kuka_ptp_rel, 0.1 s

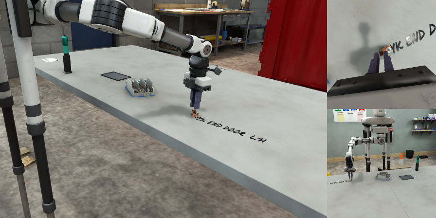R joints 86 93 -110 81 -83 71 4, 633 -431 804, 0 1 -100, -18 -98 -1, 14. Torso joints 650. Base. Camera -193 -1081 1210, 65 65 -38, 72 -69 4

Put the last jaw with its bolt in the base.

PTP_REL {A1 -0.05, A2 -0.30, A3 -0.47, A4 0.19, A5 -0.77, A6 -0.83, A7 0.35}
